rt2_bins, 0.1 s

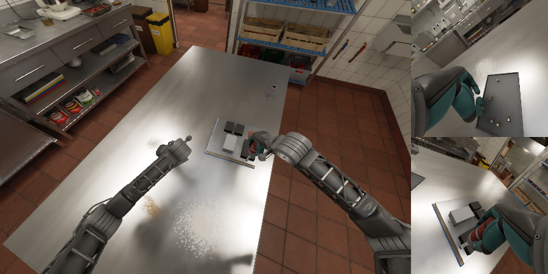R 506 -217 922, -2 0 -100, 98 20 -2, 27, tips 16 24 124, 24 65 125, 7 66 125, -10 43 55. L 526 197 794, 1 2 -100, -39 -92 -2, 1, tips 17 -35 106, 18 -59 108, 6 -43 74, -10 -40 66. Base. Head 0 58. Camera 228 0 1477, 52 0 -85, 0 -100 0

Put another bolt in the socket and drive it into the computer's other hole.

0 129 128 127 128 128 128 222 128 128 128 128 128 128 128 128 128 128 128 128 128 128 128 128 128 128 253 128 128 128 128 128 128 128 128 128 128 128 128 128 128 128 128 128
